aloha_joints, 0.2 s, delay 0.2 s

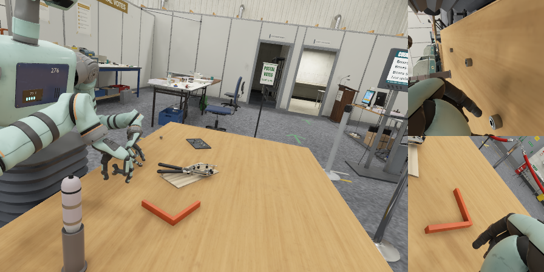R joints 51 48 -45 132 72 -115 102, 443 -118 123, -1 0 -100, 98 18 -1, 29, tips 13 11 105, 12 68 106, 5 36 62. L joints -11 25 1 133 86 -80 -80, 355 199 26, 69 -12 -72, 17 99 0, 17, tips 13 -19 104, 13 -60 106, 5 -37 62. Torso joints 205. Base. Camera 746 -626 449, -16 94 -30, 97 21 14
[-0.186, 0.442, 0.021, 2.314, 1.508, -1.391, -1.393, 0.21, 0.013, -0.019, 0.104, 0.013, -0.060, 0.106, 0.005, -0.037, 0.062, 0.895, 0.841, -0.779, 2.305, 1.265, -2.009, 1.779, 0.36, 0.013, 0.011, 0.105, 0.012, 0.068, 0.106, 0.005, 0.036, 0.062, 0.205, 0.000, 0.000, 0.000]

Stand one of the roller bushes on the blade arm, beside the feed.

[-0.205, 0.402, 0.019, 2.277, 1.495, -1.369, -1.475, 0.21, 0.013, -0.019, 0.105, 0.013, -0.060, 0.106, 0.005, -0.037, 0.063, 0.895, 0.841, -0.779, 2.305, 1.265, -2.009, 1.780, 0.36, 0.013, 0.011, 0.105, 0.012, 0.068, 0.106, 0.005, 0.037, 0.062, 0.205, 0.000, 0.000, 0.000]
